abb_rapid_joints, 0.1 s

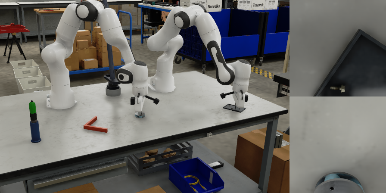R joints 50 28 -4 134 7 18 -17, 417 -1 29, 0 1 -100, 85 -53 0, 7. L joints 4 39 -24 119 34 31 13, 581 565 16, -3 -5 -100, -85 53 0, 7. Camera 1992 -768 749, -84 42 -34, 45 89 1
T_ROB_R: MoveAbsJ [50.0,27.9,-4.0,134.2,6.6,17.8,-17.5], vmax, fine, tool0;
T_ROB_R: g_MoveTo 6.8;
T_ROB_L: MoveAbsJ [4.1,38.9,-23.7,119.0,33.7,31.4,12.8], vmax, fine, tool0;
T_ROB_L: g_MoveTo 7.0;

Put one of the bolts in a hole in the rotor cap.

T_ROB_R: MoveAbsJ [50.0,28.1,-3.9,134.1,6.6,17.7,-17.5], vmax, fine, tool0;
T_ROB_R: g_MoveTo 0.0;
T_ROB_L: MoveAbsJ [4.0,38.9,-23.7,119.0,33.7,31.4,12.7], vmax, fine, tool0;
T_ROB_L: g_MoveTo 0.0;
